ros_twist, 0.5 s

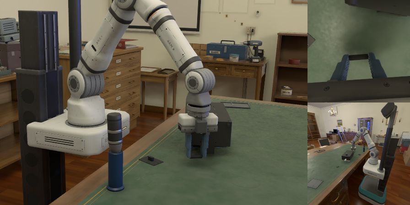R 549 -181 42, 0 0 -100, 86 50 0, 38. Base. Camera 793 -1250 461, -33 91 -24, 94 35 3

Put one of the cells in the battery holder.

twist: {linear: {x: -0.014, y: 0.096, z: 0.180}, angular: {x: 0.03, y: -0.05, z: -0.12}}
gripper: {position: 0.026}
cmd_vel: {linear: {x: 0.000, y: 0.000}, angular: {z: 0.000}}
